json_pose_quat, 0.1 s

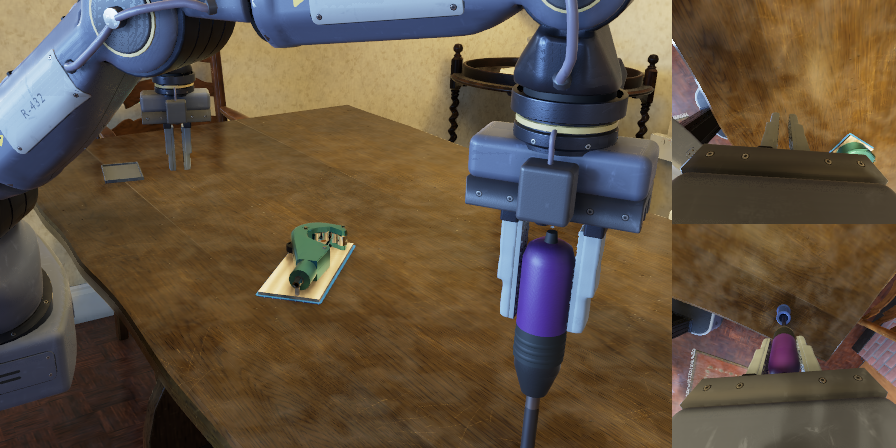R 365 -701 261, 2 1 -100, 50 -87 0, 35. L 432 169 124, 0 0 -100, 94 -34 0, 13. Base. Camera -16 -1023 511, 50 78 -37, 84 -54 1
{"right": {"position": [0.365, -0.701, 0.261], "rotation": [0.002, -0.966, -0.259, -0.011], "gripper": 0.035}, "left": {"position": [0.432, 0.169, 0.124], "rotation": [0.002, 0.818, 0.576, -0.002], "gripper": 0.013}, "base": [0.000, 0.000, 0.000]}

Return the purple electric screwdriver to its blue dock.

{"right": {"position": [0.365, -0.700, 0.241], "rotation": [0.001, -0.966, -0.259, -0.009], "gripper": 0.001}}
